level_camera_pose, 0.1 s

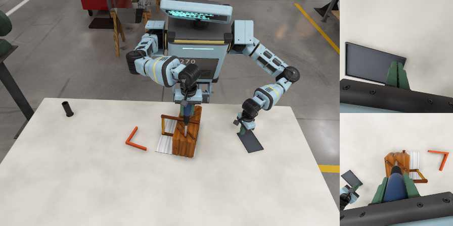R 77 731 718, 0 100 0, -100 0 5, 34. L 426 1029 847, 0 100 0, -31 0 95, 2. Base. Camera 1823, 0 71 70, 100 0 0
R519683430500600500400500505034 L606757462500600500469500595002 B500500500

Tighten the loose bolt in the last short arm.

R519684430500600500400500505001 L606757462500600500469500595000
